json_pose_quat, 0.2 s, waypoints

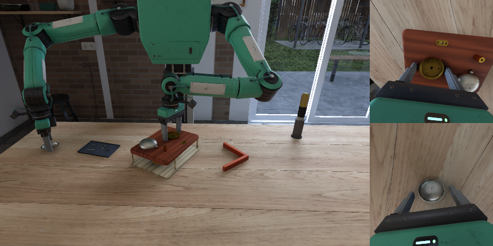R 440 -522 31, 0 0 -100, -87 -49 0, 92. L 439 3 86, 1 0 -100, 83 -56 0, 76. Base. Camera 1284 92 537, -90 -4 -43, -4 100 -1
{"right": {"position": [0.440, -0.522, 0.031], "rotation": [0.002, 0.865, -0.503, 0.001], "gripper": 0.092}, "left": {"position": [0.439, 0.003, 0.086], "rotation": [0.001, 0.884, 0.468, 0.002], "gripper": 0.076}, "base": [0.000, 0.000, 0.000]}

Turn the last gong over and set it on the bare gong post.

{"right": {"position": [0.439, -0.522, 0.022], "rotation": [0.002, 0.864, -0.503, 0.002]}}
